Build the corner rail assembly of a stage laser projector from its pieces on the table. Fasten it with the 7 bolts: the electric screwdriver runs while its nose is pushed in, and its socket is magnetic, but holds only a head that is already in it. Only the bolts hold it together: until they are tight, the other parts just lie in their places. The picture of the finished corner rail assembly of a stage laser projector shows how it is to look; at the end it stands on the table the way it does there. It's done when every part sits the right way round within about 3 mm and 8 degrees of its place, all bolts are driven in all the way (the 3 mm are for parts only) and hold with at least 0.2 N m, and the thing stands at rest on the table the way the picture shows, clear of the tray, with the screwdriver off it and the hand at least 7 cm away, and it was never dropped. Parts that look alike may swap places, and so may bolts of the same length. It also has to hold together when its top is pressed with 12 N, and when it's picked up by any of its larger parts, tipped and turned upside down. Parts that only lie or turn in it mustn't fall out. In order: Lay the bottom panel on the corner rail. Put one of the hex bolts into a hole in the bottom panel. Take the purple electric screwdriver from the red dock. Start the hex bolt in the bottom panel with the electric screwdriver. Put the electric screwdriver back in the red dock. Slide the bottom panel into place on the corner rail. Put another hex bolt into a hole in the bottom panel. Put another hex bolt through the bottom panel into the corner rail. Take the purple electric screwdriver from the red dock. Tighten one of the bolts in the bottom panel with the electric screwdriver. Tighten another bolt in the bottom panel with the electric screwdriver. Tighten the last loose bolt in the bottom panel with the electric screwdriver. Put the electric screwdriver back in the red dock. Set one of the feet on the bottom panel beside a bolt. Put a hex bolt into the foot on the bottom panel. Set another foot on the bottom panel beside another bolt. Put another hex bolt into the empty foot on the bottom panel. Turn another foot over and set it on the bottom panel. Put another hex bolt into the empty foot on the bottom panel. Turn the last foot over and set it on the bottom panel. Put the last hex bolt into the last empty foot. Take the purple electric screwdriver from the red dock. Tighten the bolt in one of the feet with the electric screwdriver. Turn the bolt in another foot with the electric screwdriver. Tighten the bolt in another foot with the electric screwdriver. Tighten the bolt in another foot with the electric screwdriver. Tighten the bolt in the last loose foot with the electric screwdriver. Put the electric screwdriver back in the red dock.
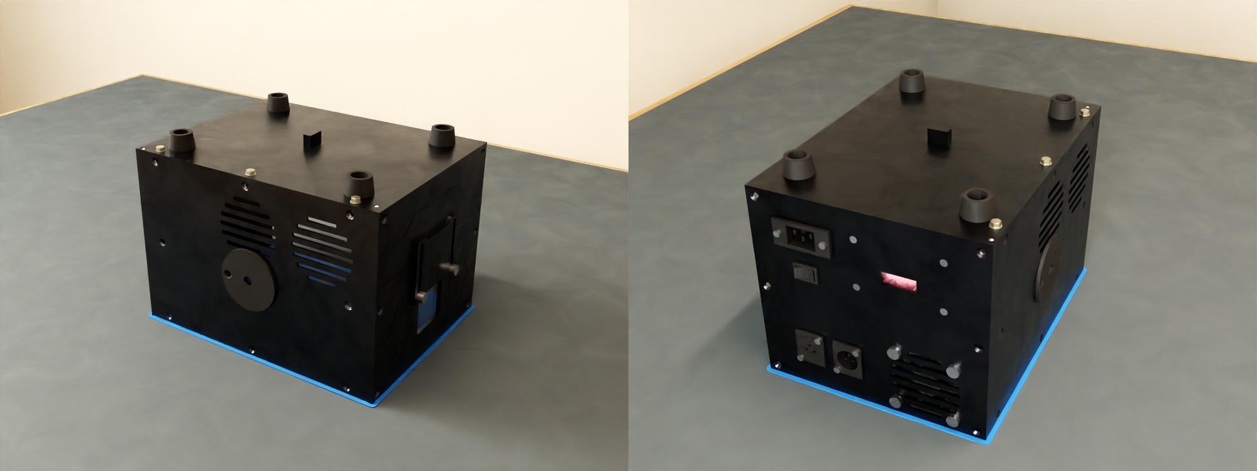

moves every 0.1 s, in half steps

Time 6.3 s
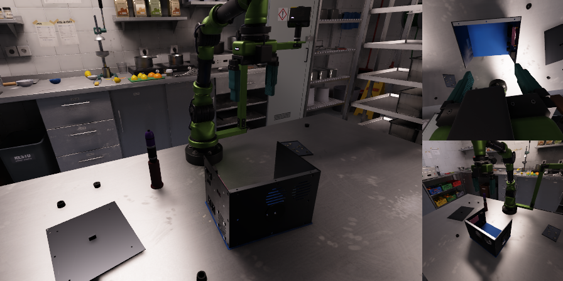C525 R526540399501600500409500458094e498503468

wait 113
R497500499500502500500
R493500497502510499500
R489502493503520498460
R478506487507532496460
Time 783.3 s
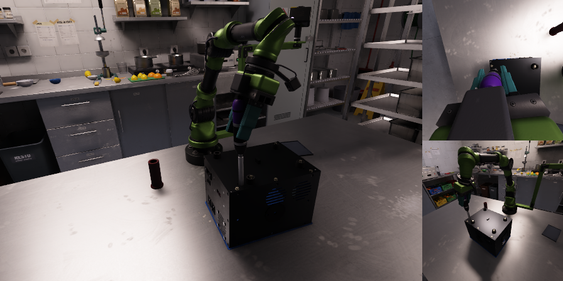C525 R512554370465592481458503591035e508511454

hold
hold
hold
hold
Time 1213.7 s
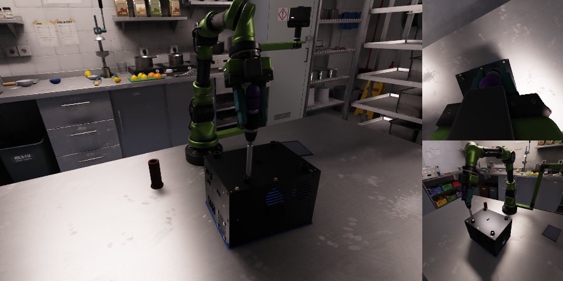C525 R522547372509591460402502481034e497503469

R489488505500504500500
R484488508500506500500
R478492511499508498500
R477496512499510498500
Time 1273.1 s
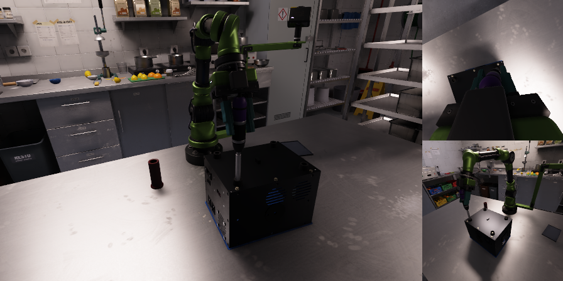C525 R515552369512591460403503477035e495503469

hold
R500514500
hold
hold
hold
hold
hold
hold
R500512500
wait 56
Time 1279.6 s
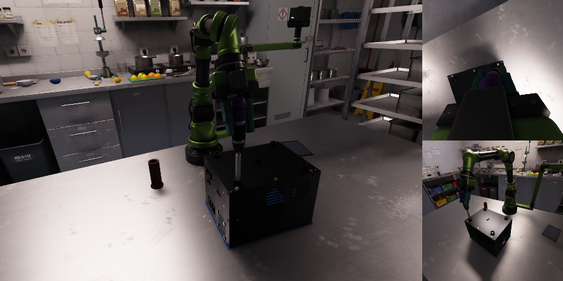C525 R515552369512591460403503478035e495503469

hold
hold
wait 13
R500510500
R500506500
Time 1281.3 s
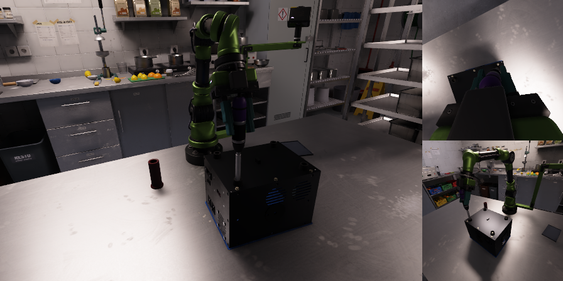C525 R515552369512591460403503478035e495503469

R500500500
R499490503
R496482505501502502500
R490472511501506502500
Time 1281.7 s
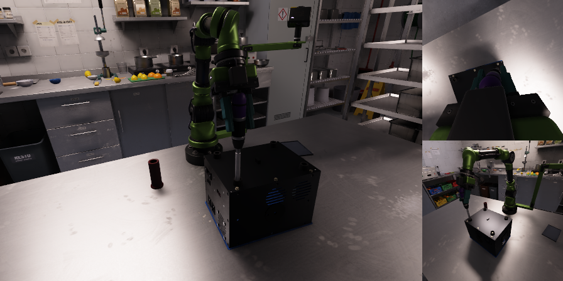C525 R514550370511591460402503479035e495503469

R483470515503512501500
R472476524502518499500
R465482531500524500500
R459488537500530500500
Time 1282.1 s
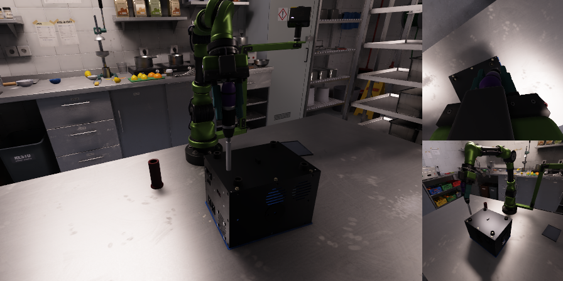C525 R508545375505591459400503493034e494502474

R457494540500534500500
R453498542500536500500
R450500545500538500500
R449504547501538502500
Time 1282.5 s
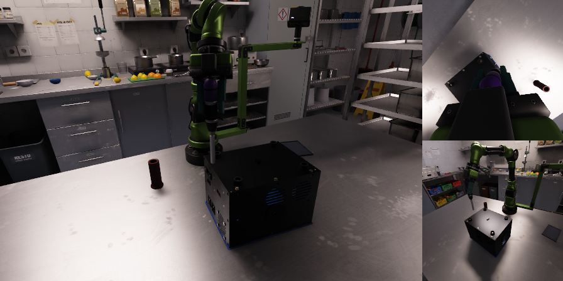C525 R499545383496591459402504517034e490500483

R451506546501536502500
R451508546500536500500
R451508546500536500500
R452510548500536500500
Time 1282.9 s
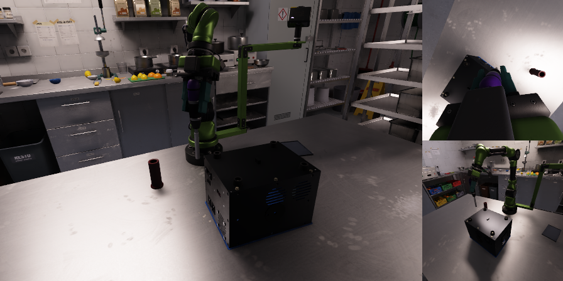C525 R487547394484591462411503545034e487500492

R452510548502536499500
R452510548502538499500
R452510548500538500500
R450512549500536500500
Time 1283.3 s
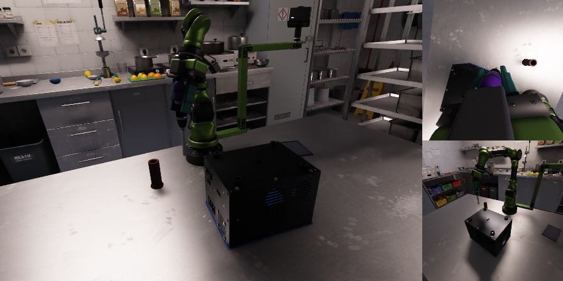C525 R476550404475591468427504568034e486500499

R449514547500536500500
R451514546501536502500
R454514547501536502500
R454516547500536500500
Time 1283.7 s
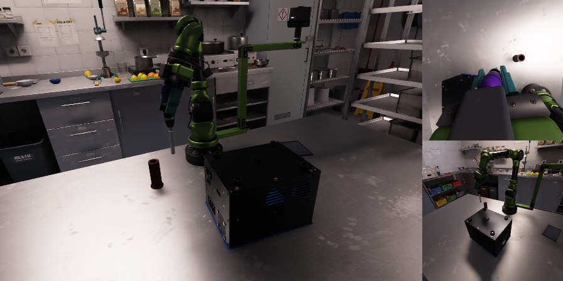C525 R466553414467591476447503585034e485501505

R452518548500536500500
R454520547502538499500
R455520546500538500500
R458522547500536500500
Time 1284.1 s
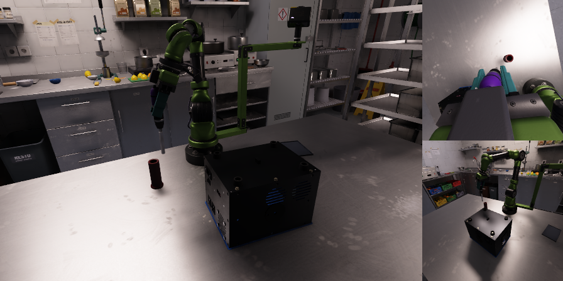C525 R456558424462591485473504596034e486502509

R458524547500536500500
R459526544500534500500
R461526540500532500500
R468524536500530500500
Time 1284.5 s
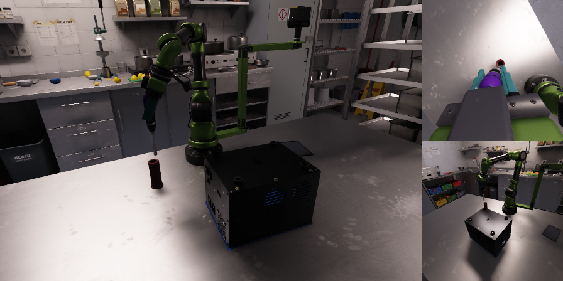C525 R447564433460591495497504600034e487503511

R475522529501524502500
R484518519503516501500
R490512511502510499500
hold
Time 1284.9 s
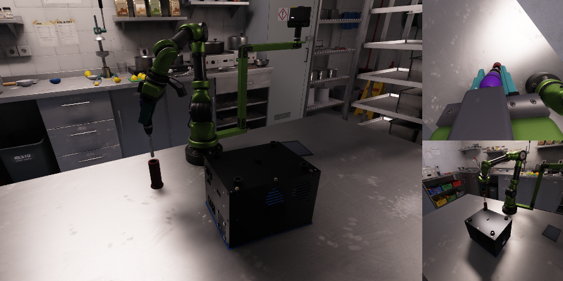C525 R444567436460591501508503600034e488502510

R498500501
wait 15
R500500500
R500502500
R500508500
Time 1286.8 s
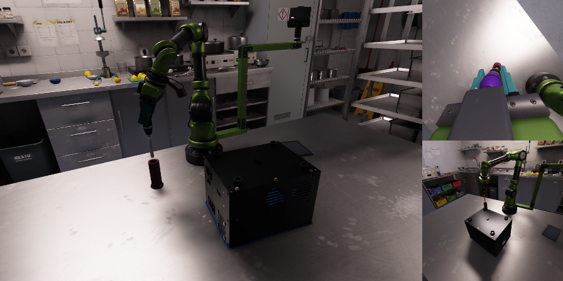C525 R443568436459591500508503600034e488502510

R502514499
R502522499498500501500
R501534502
R501546502
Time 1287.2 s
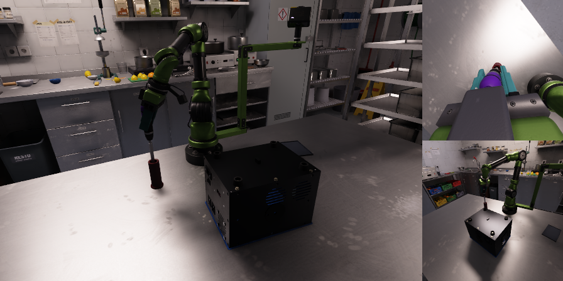C525 R444573436459591500508504600034e488502509

R500556500
R500560500
R500560500499500498500
R501554502
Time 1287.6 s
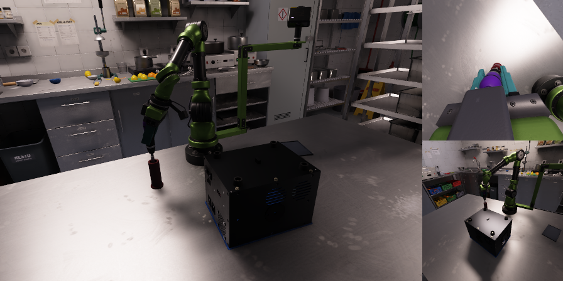C525 R444585436459591500508504600034e488501504

R501544502
R501534502
R502526499
R502520499
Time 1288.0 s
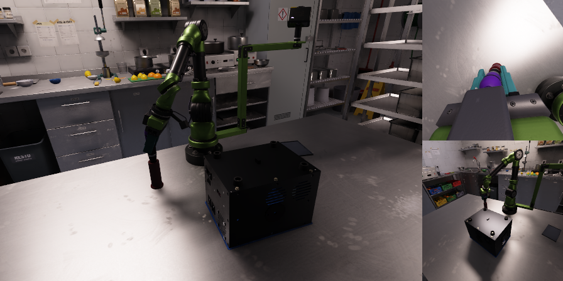C525 R444594436460591500508504600034e488500500

R500516500
R500512500
R500508500
R500504500
R500504500
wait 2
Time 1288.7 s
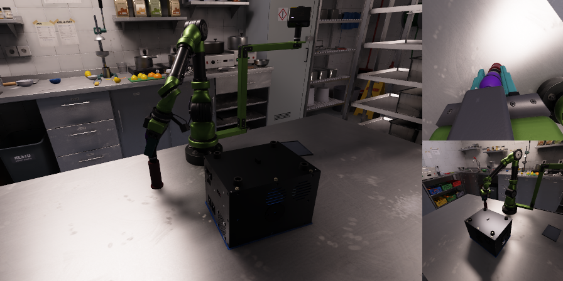C525 R444596436460591500508504600034e487500498

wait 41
R500506500500500500523
hold
hold
hold
hold
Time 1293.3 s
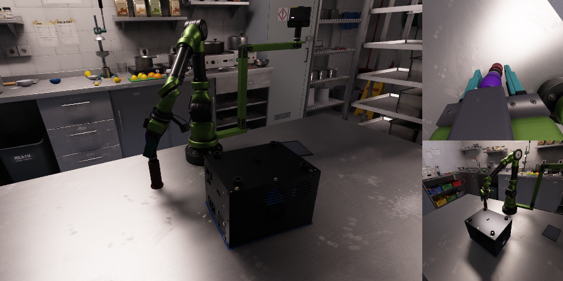C525 R444597436459591499508504600057e487500497

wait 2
R501502502
R502498503
R505488501
R512476500
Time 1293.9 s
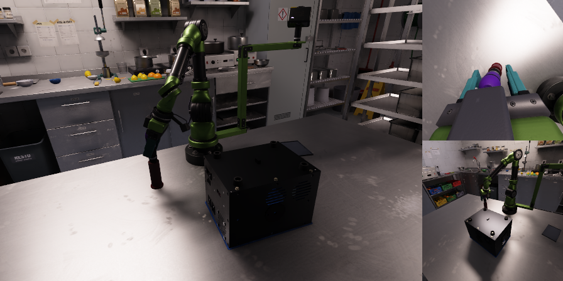C525 R444596437460591500508504600057e488500499

R518462499
R521452499
R522446498
R522446498
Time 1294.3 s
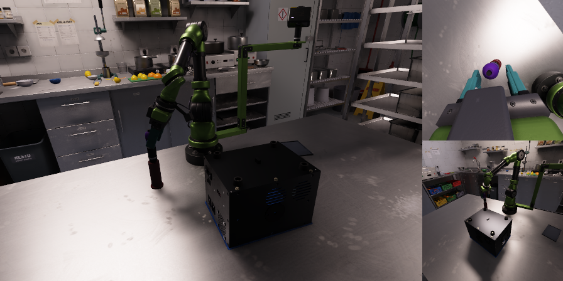C525 R448587436460591499508504600057e488501506

R520446497
R515452498
R509462499
R504474500
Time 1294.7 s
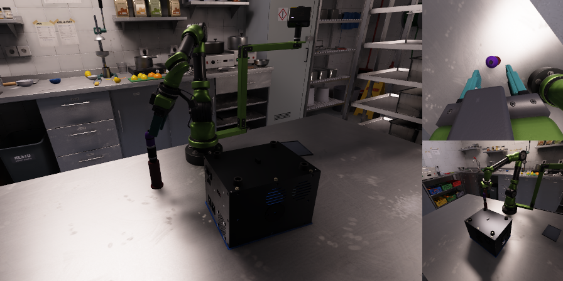C525 R452576436460591500508504600057e488503510

R502484499
hold
R500498500
hold
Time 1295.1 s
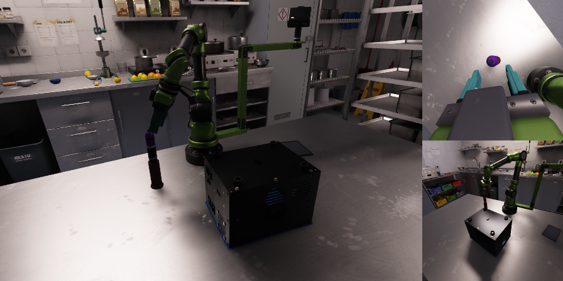C525 R452574436460592500508504600057e488503511

hold
hold
hold
hold
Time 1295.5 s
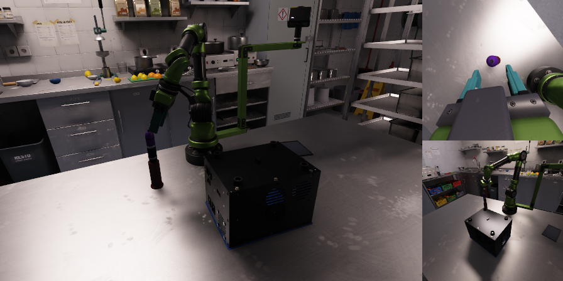C525 R452574436460592500508504600057e488503511

hold
hold
hold
hold
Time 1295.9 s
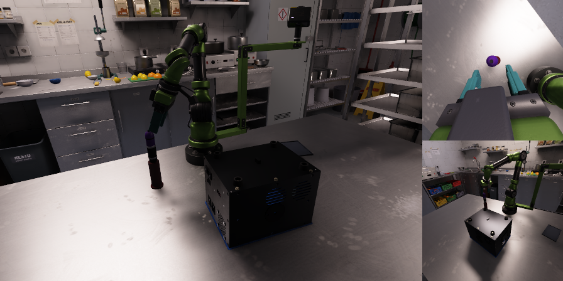C525 R452574436460592500508504600057e488503511

done
